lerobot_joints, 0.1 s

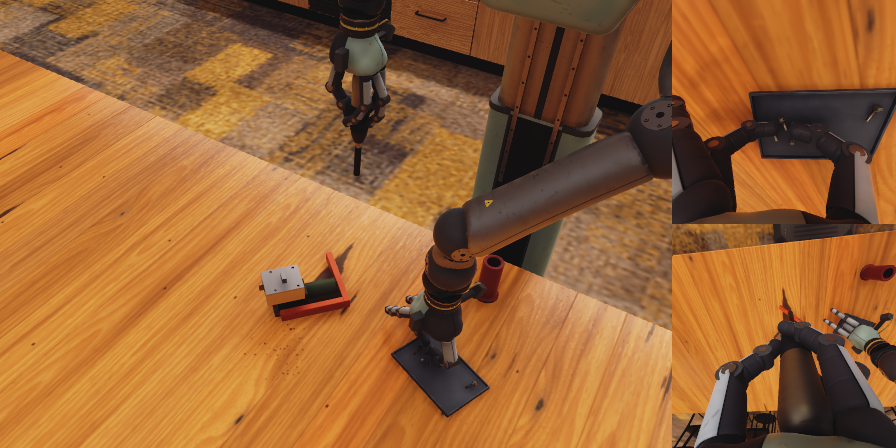R joints 117 48 -119 143 -72 1 92, 353 -214 1097, 4 -1 -100, 1 100 -1, 26, tips 0 -10 144, 23 3 146, 0 33 146, -23 1 145. L joints 66 7 -114 63 -54 -8 28, 493 38 769, -3 -5 -100, 49 87 -5, 10, tips 0 14 129, 23 -103 129, 0 -13 130, -23 -101 131. Torso joints 884. Base. Camera 1121 245 1679, -61 -39 -69, -54 84 0
{"right_j1.pos": 116.7, "right_j2.pos": 47.6, "right_j3.pos": -119.4, "right_j4.pos": 143.1, "right_j5.pos": -71.6, "right_j6.pos": 1.1, "right_j7.pos": 91.8, "right_grip.pos": 20, "right_thumb_x.pos": 0.0, "right_thumb_y.pos": -10.0, "right_thumb_z.pos": 143.6, "right_index_x.pos": 23.0, "right_index_y.pos": 2.6, "right_index_z.pos": 146.1, "right_middle_x.pos": 0.0, "right_middle_y.pos": 33.3, "right_middle_z.pos": 146.1, "right_ring_x.pos": -23.0, "right_ring_y.pos": 0.9, "right_ring_z.pos": 144.9, "left_j1.pos": 65.6, "left_j2.pos": 7.4, "left_j3.pos": -114.2, "left_j4.pos": 63.2, "left_j5.pos": -53.7, "left_j6.pos": -7.5, "left_j7.pos": 28.3, "left_grip.pos": 8, "left_thumb_x.pos": 0.0, "left_thumb_y.pos": 14.4, "left_thumb_z.pos": 128.6, "left_index_x.pos": 23.0, "left_index_y.pos": -102.9, "left_index_z.pos": 128.8, "left_middle_x.pos": 0.0, "left_middle_y.pos": -12.9, "left_middle_z.pos": 130.2, "left_ring_x.pos": -23.0, "left_ring_y.pos": -101.2, "left_ring_z.pos": 130.5, "t1.pos": 884.2, "forward.pos": 0.0, "left.pos": 0.0, "turn_left.pos": 0.0}

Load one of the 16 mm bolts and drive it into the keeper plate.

{"right_j1.pos": 116.9, "right_j2.pos": 47.6, "right_j3.pos": -119.3, "right_j4.pos": 143.1, "right_j5.pos": -71.6, "right_j6.pos": 1.3, "right_j7.pos": 91.9, "right_grip.pos": 8, "right_thumb_x.pos": 0.0, "right_thumb_y.pos": 8.9, "right_thumb_z.pos": 133.5, "right_index_x.pos": 23.0, "right_index_y.pos": 3.1, "right_index_z.pos": 146.4, "right_middle_x.pos": 0.0, "right_middle_y.pos": 8.1, "right_middle_z.pos": 138.4, "right_ring_x.pos": -23.0, "right_ring_y.pos": -0.2, "right_ring_z.pos": 144.8, "left_j1.pos": 65.2, "left_j2.pos": 7.1, "left_j3.pos": -114.4, "left_j4.pos": 62.5, "left_j5.pos": -53.3, "left_j6.pos": -7.5, "left_j7.pos": 28.0, "left_grip.pos": 8, "left_thumb_x.pos": 0.0, "left_thumb_y.pos": 14.7, "left_thumb_z.pos": 128.7, "left_index_x.pos": 23.0, "left_index_y.pos": -102.3, "left_index_z.pos": 129.1, "left_middle_x.pos": 0.0, "left_middle_y.pos": -13.2, "left_middle_z.pos": 130.4, "left_ring_x.pos": -23.0, "left_ring_y.pos": -102.8, "left_ring_z.pos": 129.4, "t1.pos": 884.3, "forward.pos": 0.0, "left.pos": 0.0, "turn_left.pos": 0.0}
